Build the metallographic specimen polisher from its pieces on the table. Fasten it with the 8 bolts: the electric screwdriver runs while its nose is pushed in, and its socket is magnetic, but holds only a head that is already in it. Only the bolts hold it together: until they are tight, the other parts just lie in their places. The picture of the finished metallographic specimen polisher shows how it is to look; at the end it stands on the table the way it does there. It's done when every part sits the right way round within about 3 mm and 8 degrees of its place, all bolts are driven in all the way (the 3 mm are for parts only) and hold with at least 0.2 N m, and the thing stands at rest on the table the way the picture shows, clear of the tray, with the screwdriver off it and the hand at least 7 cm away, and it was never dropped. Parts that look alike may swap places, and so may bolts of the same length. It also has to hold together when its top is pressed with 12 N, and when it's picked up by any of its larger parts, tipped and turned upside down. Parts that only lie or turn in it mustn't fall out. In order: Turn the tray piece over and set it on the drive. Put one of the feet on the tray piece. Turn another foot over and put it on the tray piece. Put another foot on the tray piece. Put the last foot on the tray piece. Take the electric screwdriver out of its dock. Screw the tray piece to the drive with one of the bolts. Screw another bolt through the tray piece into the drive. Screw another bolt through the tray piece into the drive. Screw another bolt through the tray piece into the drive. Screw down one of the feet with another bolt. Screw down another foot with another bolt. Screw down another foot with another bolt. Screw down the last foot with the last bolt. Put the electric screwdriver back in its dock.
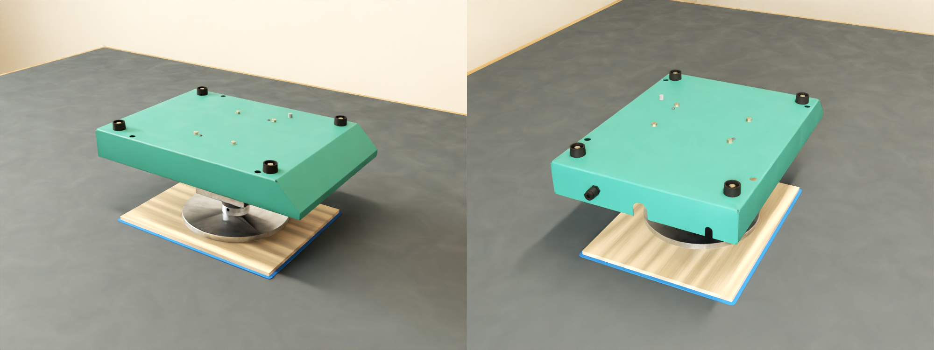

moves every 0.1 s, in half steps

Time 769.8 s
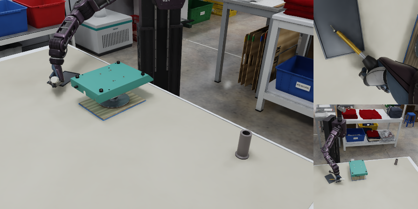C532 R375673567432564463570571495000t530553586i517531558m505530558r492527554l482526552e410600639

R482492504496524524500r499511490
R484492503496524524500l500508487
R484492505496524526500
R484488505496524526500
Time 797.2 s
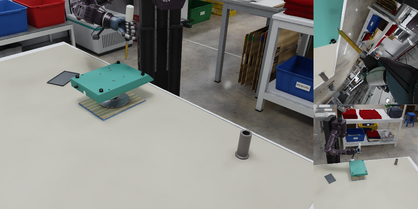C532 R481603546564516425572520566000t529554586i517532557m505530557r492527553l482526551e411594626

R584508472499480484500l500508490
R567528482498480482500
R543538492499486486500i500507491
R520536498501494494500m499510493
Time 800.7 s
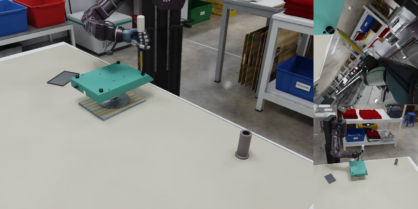C532 R494611542574508433566513574000t529554586i517531557m504530557r492527553l482526551e424607616

R504498496m500510493
R507500493
R507500491
R507498489
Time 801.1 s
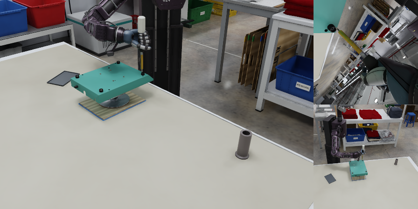C532 R495612541574508433566512574000t529554586i517531557m505530557r492527553l482526551e426608614

R505500491
hold
R502502500
R500502502
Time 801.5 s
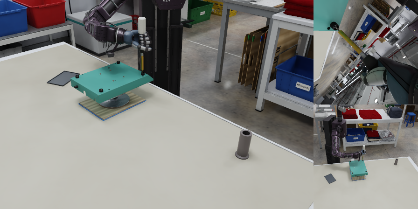C532 R495612539574508433566512574000t529554586i517531557m505530557r492527553l482526551e427608613

R500502502
R500502502
R502502502
Rl499508490
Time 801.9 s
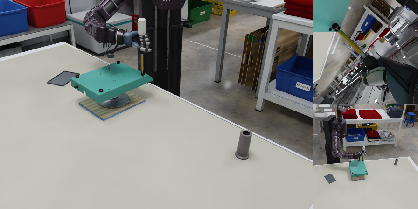C532 R495613539574508433566513574000t529554586i517531557m505530557r492527553l482526551e427608613

R504500502
R504502504
hold
hold
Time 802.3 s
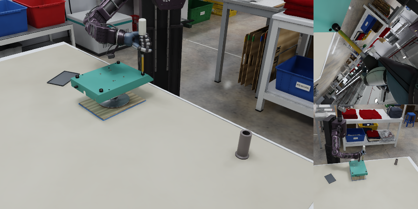C532 R495613539574508433566513574000t529554586i517531557m505530557r492527553l481526551e427609613

R502502502
hold
hold
hold
Rm499510493l500508489
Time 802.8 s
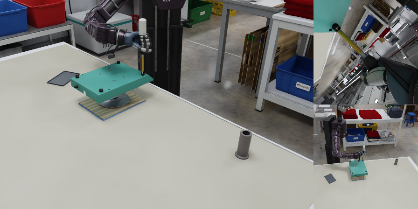C532 R496614539574508433566513574000t529554586i517531557m504530557r492527553l481526551e427609613

R502504502
hold
Rr499511493
hold
hold
Ri501506490
hold
Rm500510493
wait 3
R502504500
hold
R502504500
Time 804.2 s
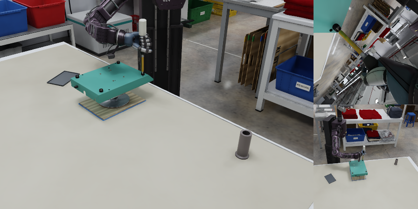C532 R496614539574509433566513574000t529554586i517531557m505530557r493527553l482526551e428609613

R502504500
hold
R502506500
hold
R502504500
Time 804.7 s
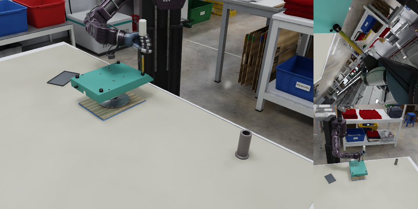C532 R496614539574509433566512574000t529554586i517531557m505530557r493527553l482526551e428609613

hold
R502504500r498510492
R502506500
R502504502
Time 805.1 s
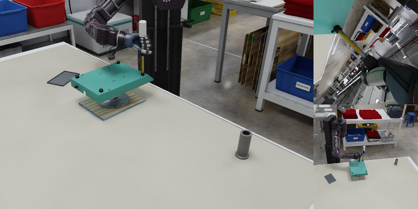C532 R496615539574509433566512574000t529554586i517531557m505530557r492527553l482526550e428609613

R502498504i500507491m500510494
R503500506
R500504504l500508489
R498506500
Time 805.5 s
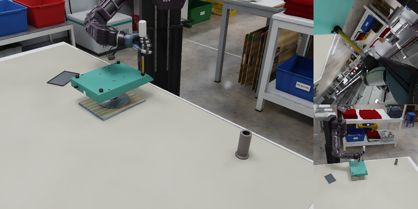C532 R496615539574508433566513574000t529554586i517532557m505530557r492527553l482526550e428609613

R500506498
R502506498
R504506498r499511493
hold
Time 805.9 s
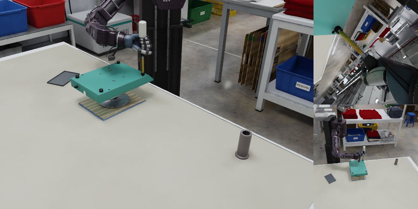C532 R496616539574509433566512574000t529554586i517532557m505530557r492527553l482526550e428609613

R506504499m499510493
R504504504
R503506506
R498506504l500508490
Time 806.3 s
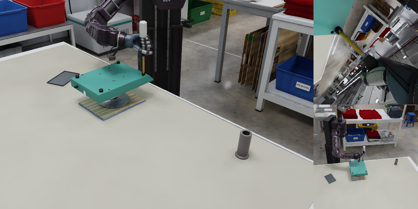C532 R496616539574509433566512574000t529554586i517532557m504530557r492527553l482526550e428609613

R498504500
hold
R500504498
hold
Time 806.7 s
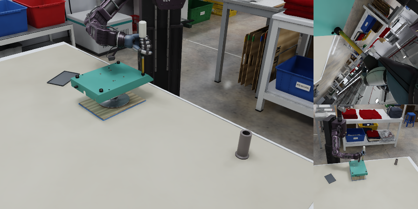C532 R496616539574509433566512574000t529554586i517532557m504530557r492527553l482526551e428609613

Ri501506490
hold
Rm500510493e488482495
hold
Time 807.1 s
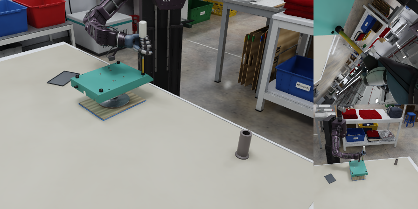C532 R496616539574509433566512574000t529554586i517532557m505530557r492527553l482526551e427608613

hold
hold
hold
R502506500r498510492
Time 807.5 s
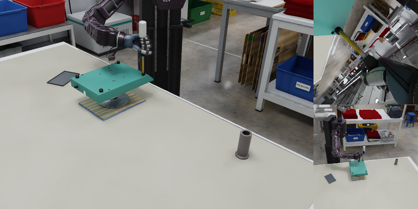C532 R496616539574509433566512575000t529554586i517532557m505530557r492527553l482526551e426607612

Ri500506490
R504504498
R502506498
R502506498
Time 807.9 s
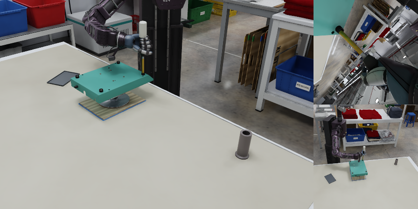C532 R496616539574509433566512574000t529554586i517532557m505530557r492527553l482526551e426607612

hold
hold
R504506500
hold
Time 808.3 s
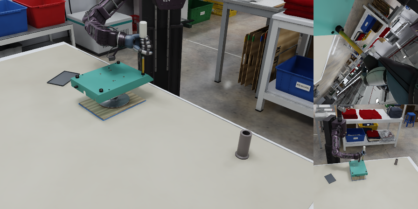C532 R496616539574509433566512574000t529554586i517531557m505530557r492527553l482526551e427607612

R502506502
R500506502
R498506500r499511493
R498504498
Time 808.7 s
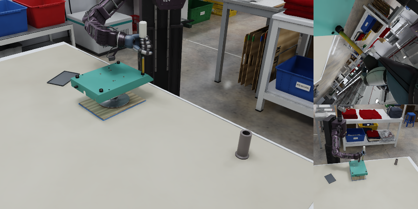C532 R496616539574509433566512575000t529554586i517531557m505530557r492527553l482526551e426607612

R500506496
R502506496
R504506496
R506506495
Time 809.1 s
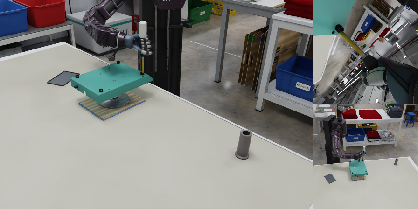C532 R496616539574509433566512574000t529554586i517532557m505530557r492527553l482526551e427607612

R506506501
hold
R500506504
R498508502
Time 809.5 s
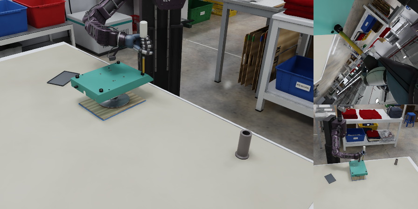C532 R496616539574509433566512574000t529554586i517531557m505530557r492527553l482526551e427607612

R498506500l500507489
Rr499510492
Ri501506490m500509492
R502506498
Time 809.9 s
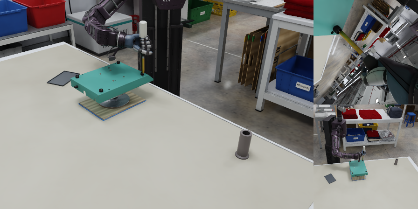C532 R496616539574509433566512574000t529554586i517532557m505530557r492527553l482526551e426607612

hold
hold
Re492488499
Rm499510493
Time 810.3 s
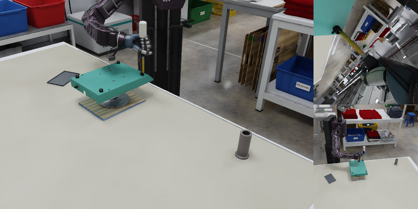C532 R496616539574509433566512574000t529554586i517531557m505530556r493527553l482526551e426606612

hold
hold
hold
hold
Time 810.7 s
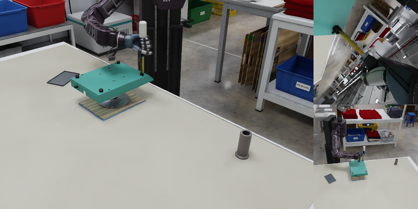C532 R496616539574509433566512574000t529554586i517531557m504530556r493527553l481526551e426605612

Ri500506490r498511493
hold
Rm500510494
hold
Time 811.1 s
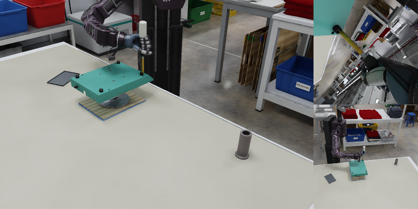C532 R496616539574509433566512575000t529554586i517531557m504530557r492527553l481526551e425605612

hold
hold
hold
hold
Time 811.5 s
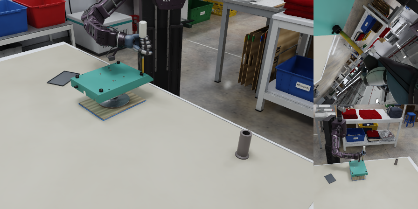C532 R496616539574509433566512575000t529554586i517531557m505530557r492527553l481526551e425605612

R502506500l500508489
hold
R500506502
hold
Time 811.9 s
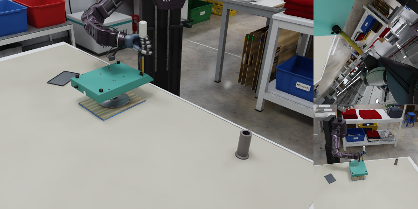C532 R496616539574509433566512575000t529554586i517531557m505530557r492527553l481526551e425605612

R500506500
hold
R498506500i500507491
R500506498r499511492
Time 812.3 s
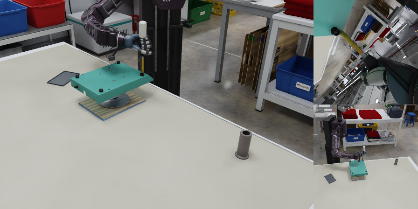C532 R496616539574509433566512575000t529554586i517531557m505530557r492527553l481526551e425605612

hold
R504506498
R504506500
R504504502
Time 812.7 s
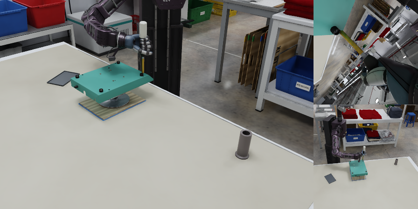C532 R496616539574509433566512574000t529554586i517532557m505530557r492527553l481526551e426605612

R502504504
R500506504
R498506504
R496506502
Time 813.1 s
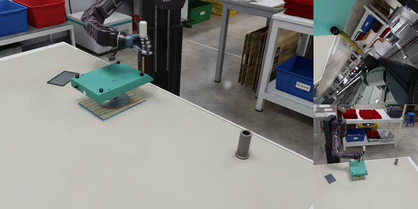C532 R496616539574508433566512574000t529554586i517532557m505530557r492527553l481526551e425605612

R496506500l501508489
R498506498
Ri501506490
R502506500
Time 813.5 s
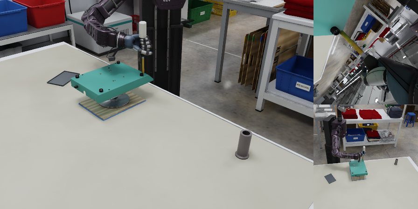C532 R496616539574508433566512574000t529554586i517532557m505530557r492527553l482526551e426605612

Rl500508489
hold
hold
hold
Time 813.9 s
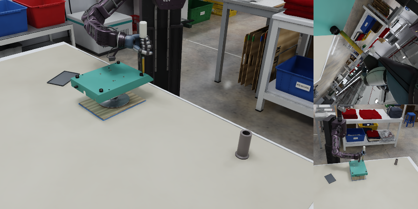C532 R496616539575508434565512575000t529554586i517532557m505530557r492527553l482526551e426605612

Re496494500
Rm500510493
hold
hold
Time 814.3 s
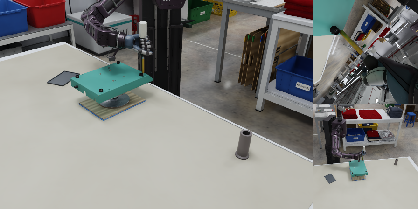C532 R496616539574509433566512574000t529554586i517532557m505530557r492527553l482526551e425604612

hold
Rl499507489
Ri500506490
R498506498
